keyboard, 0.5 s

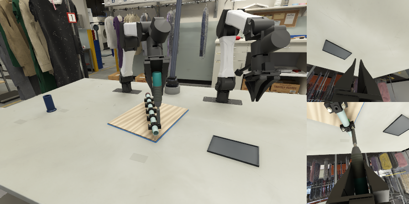R 5 205 544, 3 69 -72, 100 0 3, 31. L 365 253 564, -2 91 -42, 100 0 -6, 12. Camera 381, -2 41 91, 100 4 0

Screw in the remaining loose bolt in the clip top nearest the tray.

R> x10
